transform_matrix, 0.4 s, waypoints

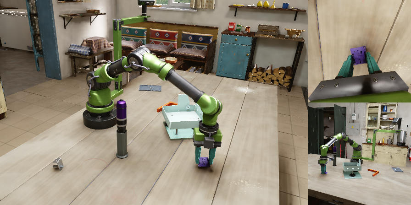R 545 -118 794, 1 -1 -100, 92 38 0, 40. Camera 668 -895 1361, -36 84 -41, 91 41 4
matrix: -0.383 0.924 0.006 0.545 0.924 0.383 -0.006 -0.118 -0.008 0.004 -1.000 0.794; gripper: 0.040

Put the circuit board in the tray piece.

matrix: -0.399 0.917 0.007 0.538 0.917 0.399 -0.006 -0.103 -0.008 0.004 -1.000 0.860; gripper: 0.036
